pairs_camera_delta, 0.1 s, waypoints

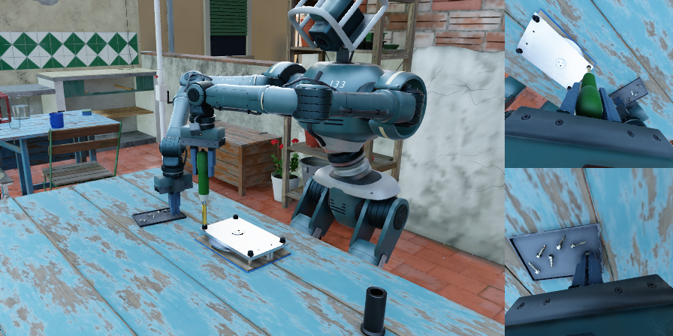R -246 136 1417, -1 96 29, 82 -16 54, 3. L -132 8 1206, -1 96 29, -94 -11 32, 34. Base. Camera 567, 1 -96 -30

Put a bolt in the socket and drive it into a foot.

R: position x=+0 y=+0 z=-1 rotation rx=+0.5 ry=-0.5 rz=-0.1 grip=-3 | L: position x=-1 y=+4 z=+2 rotation rx=+0.0 ry=+0.0 rz=-0.1 grip=-34 | base forward=+0 left=+0 turn_left=+0.0
